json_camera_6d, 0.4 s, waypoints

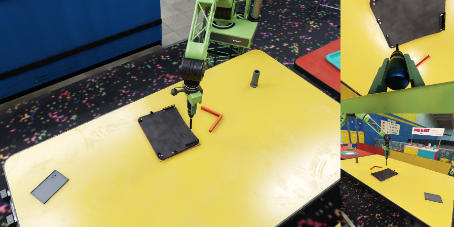R 98 -14 1366, 3 68 73, -36 -68 64, 36. Base. Camera 1971, -3 -68 -73
{"arm": {"position": [0.098, -0.014, 1.366], "rotation": [-0.934, 0.280, -0.223, -0.357, -0.679, 0.641], "gripper": 0.036}, "base": [0.000, 0.000, 0.000]}

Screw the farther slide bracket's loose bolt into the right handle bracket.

{"arm": {"position": [0.071, 0.042, 1.351], "rotation": [-0.905, 0.331, -0.268, -0.425, -0.657, 0.622], "gripper": 0.026}, "base": [0.000, 0.000, 0.000]}
